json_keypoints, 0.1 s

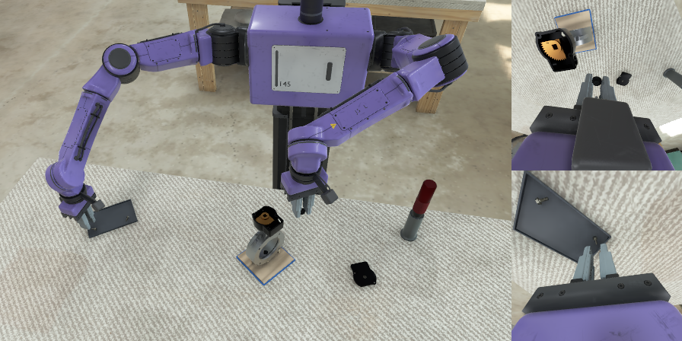R 464 -622 39, -2 -5 -100, 98 -18 -1, 16. L 509 10 236, 0 0 -100, -46 89 0, 18. Camera 1136 -5 1008, -69 -10 -72, -12 99 -3
{"right": {"points": [466.1, -615.8, 159.2, 446.7, -619.1, 39.5, 481.8, -625.4, 39.3]}, "left": {"points": [509.6, 9.6, 355.9, 500.8, 26.5, 235.9, 518.0, -7.1, 235.8]}}

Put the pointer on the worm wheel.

{"right": {"points": [466.1, -615.8, 159.2, 446.8, -619.0, 39.5, 481.9, -625.3, 39.3]}, "left": {"points": [508.1, -42.3, 358.7, 505.6, -33.6, 238.6, 510.0, -53.6, 238.8]}}
